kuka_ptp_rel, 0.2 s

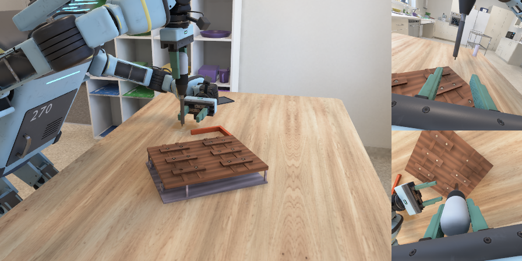R joints 144 7 -83 63 -74 105 -113, 561 -21 1087, 1 5 -100, -13 -99 -5, 36. L joints 93 39 -64 83 -30 57 -84, 563 67 924, -8 -99 -8, -100 8 0, 50. Torso joints 330. Base. Camera 837 -894 1286, -24 90 -38, 97 25 -1

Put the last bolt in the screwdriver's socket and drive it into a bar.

R: PTP_REL {A1 1.14, A2 -4.38, A3 -0.50, A4 -4.94, A5 0.28, A6 1.12, A7 4.65}
R: GRIP(0.0)
